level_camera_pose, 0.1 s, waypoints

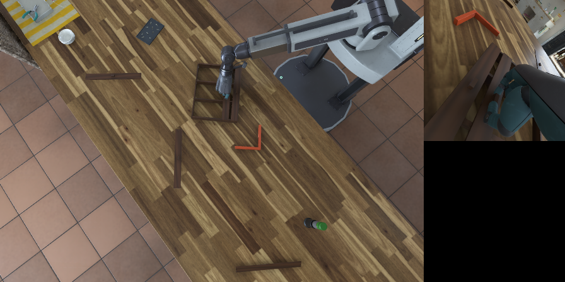R 55 1394 560, 0 100 6, -14 6 -99, 0, tips 17 33 104, 19 60 104, 7 33 70, -8 29 63, -16 31 57. Base. Camera 1434, -2 98 21, 100 2 0
R514849390500600506486506401000t500500500i500500500m500500500r500500500l500500500 B500500500

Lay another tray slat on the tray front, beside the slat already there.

R514849390500600506486506401004t500496500i499507501m500500502l500500501
